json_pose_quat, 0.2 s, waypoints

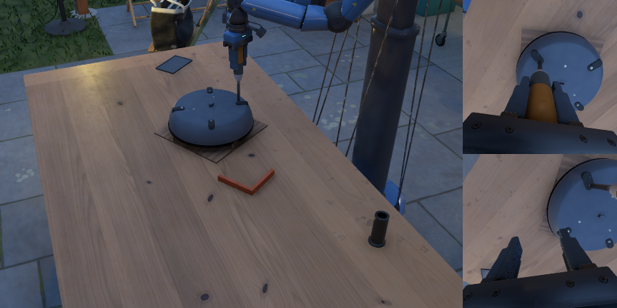R 402 -261 1023, 5 -1 -100, 68 73 3, 60. L 468 -128 1018, 0 1 -100, 95 30 0, 34. Base. Camera 1343 1298 1855, -41 -70 -59, -86 51 -1
{"right": {"position": [0.402, -0.261, 1.023], "rotation": [0.027, 0.365, 0.931, 0.003], "gripper": 0.060}, "left": {"position": [0.468, -0.128, 1.018], "rotation": [0.004, -0.591, -0.807, -0.001], "gripper": 0.034}, "base": [0.000, 0.000, 0.000]}

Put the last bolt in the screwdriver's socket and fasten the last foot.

{"left": {"gripper": 0.022}}
